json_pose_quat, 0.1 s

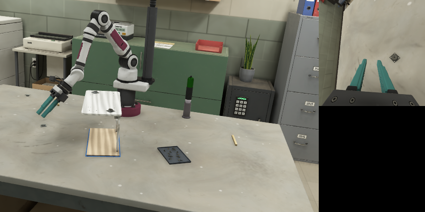R 401 -283 83, 49 -48 -73, -78 12 -61, 32. Camera 1778 473 669, -94 -15 -32, -19 98 9
{"arm": {"position": [0.401, -0.283, 0.083], "rotation": [0.060, -0.553, 0.746, -0.366], "gripper": 0.032}}

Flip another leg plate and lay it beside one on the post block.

{"arm": {"position": [0.409, -0.279, 0.073], "rotation": [0.094, -0.526, 0.786, -0.311]}}
